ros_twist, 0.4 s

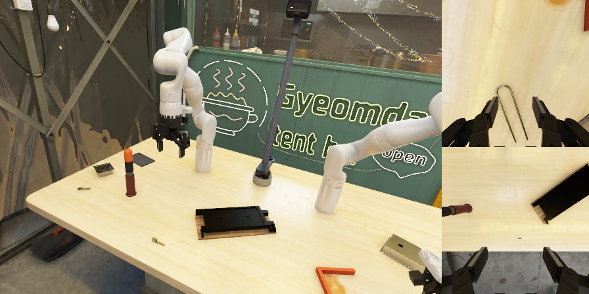R 485 -245 1070, 0 0 -100, 0 100 0, 85. L 511 624 857, -1 -1 -100, -95 -30 1, 56. Camera 1173 251 1484, -83 -36 -42, -43 90 8

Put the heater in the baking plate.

right_twist: {linear: {x: 0.000, y: 0.000, z: 0.000}, angular: {x: 0.00, y: 0.00, z: 0.00}}
right_gripper: {position: 0.085}
left_twist: {linear: {x: 0.007, y: 0.114, z: -0.070}, angular: {x: 0.02, y: 0.00, z: 0.60}}
left_gripper: {position: 0.052}
